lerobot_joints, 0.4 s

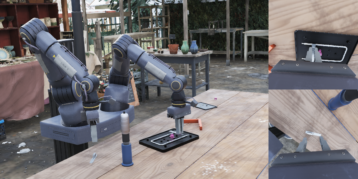R joints 62 12 50 129 -42 46 -29, 313 -306 97, 0 0 -100, 73 -68 0, 45. L joints -52 71 -59 86 44 56 154, 515 56 42, 0 0 -100, -25 -97 0, 7. Torso joints 456. Base. Camera 1277 -1310 583, -58 79 -21, 81 58 -6
{"right_j1.pos": 61.8, "right_j2.pos": 12.4, "right_j3.pos": 50.1, "right_j4.pos": 129.0, "right_j5.pos": -41.7, "right_j6.pos": 46.3, "right_j7.pos": -29.3, "right_grip.pos": 41, "left_j1.pos": -51.6, "left_j2.pos": 70.7, "left_j3.pos": -59.1, "left_j4.pos": 85.9, "left_j5.pos": 43.6, "left_j6.pos": 56.5, "left_j7.pos": 154.0, "left_grip.pos": 6, "t1.pos": 455.8, "forward.pos": 0.0, "left.pos": 0.0, "turn_left.pos": 0.0}

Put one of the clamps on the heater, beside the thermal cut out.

{"right_j1.pos": 61.8, "right_j2.pos": 12.4, "right_j3.pos": 50.1, "right_j4.pos": 129.0, "right_j5.pos": -41.6, "right_j6.pos": 46.3, "right_j7.pos": -29.3, "right_grip.pos": 41, "left_j1.pos": -51.3, "left_j2.pos": 70.6, "left_j3.pos": -58.9, "left_j4.pos": 86.3, "left_j5.pos": 44.1, "left_j6.pos": 55.7, "left_j7.pos": 153.7, "left_grip.pos": 0, "t1.pos": 455.8, "forward.pos": 0.0, "left.pos": 0.0, "turn_left.pos": 0.0}
